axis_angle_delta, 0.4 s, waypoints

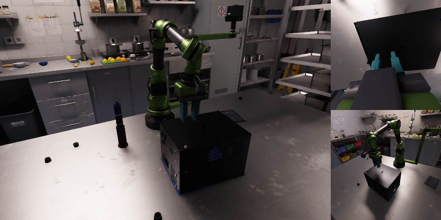R 403 -61 231, -5 -2 -100, 9 100 -2, 30. Camera 886 -369 524, -83 38 -42, 43 90 -3

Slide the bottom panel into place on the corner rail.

position: 2.6 5.0 -1.0; rotation: 0.15 -0.79 -0.60 4.5
